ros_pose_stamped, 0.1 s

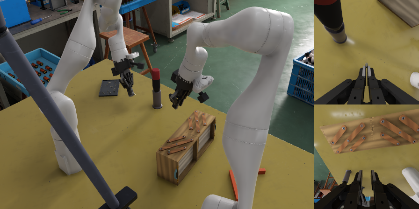R 401 81 231, 0 32 -95, -100 0 0, 20. L 447 402 117, -15 -43 -89, -83 -44 35, 3. Camera -348 -544 945, 57 56 -60, 68 -73 -4
right_pose: {position: {x: 0.4009, y: 0.0807, z: 0.2313}, orientation: {x: -0.697, y: 0.698, z: 0.116, w: 0.115}}
right_gripper: {position: 0.0200}
left_pose: {position: {x: 0.4471, y: 0.4018, z: 0.1171}, orientation: {x: 0.848, y: -0.476, z: 0.042, w: 0.229}}
left_gripper: {position: 0.0026}

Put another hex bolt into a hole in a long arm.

right_pose: {position: {x: 0.4003, y: 0.0805, z: 0.2311}, orientation: {x: -0.696, y: 0.699, z: 0.116, w: 0.117}}
left_pose: {position: {x: 0.4397, y: 0.3525, z: 0.1294}, orientation: {x: 0.812, y: -0.509, z: 0.094, w: 0.272}}
left_gripper: {position: 0.0037}
